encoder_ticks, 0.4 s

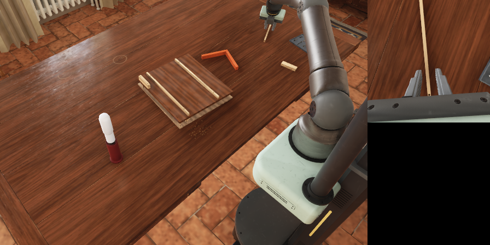R joints 46 69 11 49 -24 46 36, 603 -533 40, 15 -31 -94, -90 -43 -1, 26. Torso joints 489. Base. Camera -114 730 963, 47 -43 -77, -68 -73 0
2566,2831,2170,2608,1772,2567,2458,26,489,0,0,2048

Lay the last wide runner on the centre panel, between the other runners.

2562,2842,2168,2601,1772,2563,2460,26,489,0,0,2048
